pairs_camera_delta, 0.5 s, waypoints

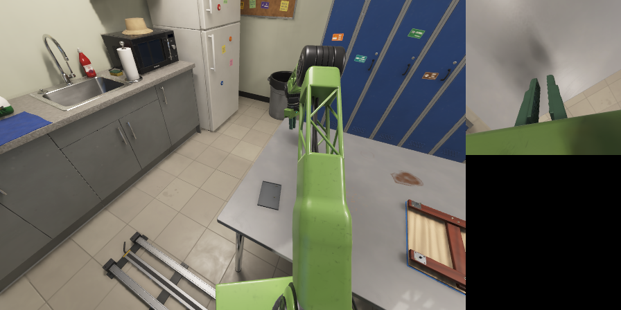R 373 -163 1173, 13 86 49, -77 40 -50, 15. Base. Head -5 42. Camera 748, 0 -74 -67

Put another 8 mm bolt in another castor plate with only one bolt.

position x=-33 y=+54 z=-66 rotation rx=-12.9 ry=-23.8 rz=-20.2 grip=+6 | base forward=+0 left=+0 turn_left=+0.0 | head pan=+0.1 tilt=+0.1
